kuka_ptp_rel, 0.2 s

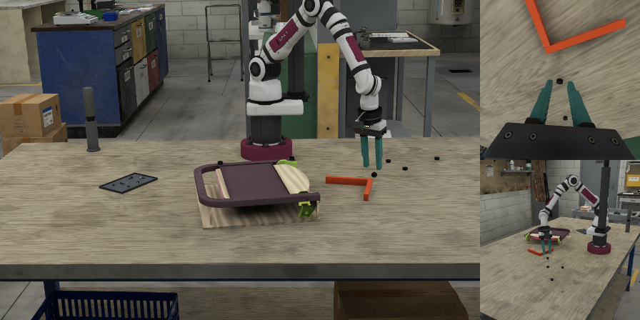R joints -45 42 103 5 44 -123, 251 313 44, -14 10 -98, -59 -81 1, 30. Camera 2108 45 635, -95 -6 -29, -5 100 -3

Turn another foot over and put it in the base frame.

PTP_REL {A1 3.55, A2 1.86, A3 -1.53, A4 6.88, A5 4.00, A6 -10.72}
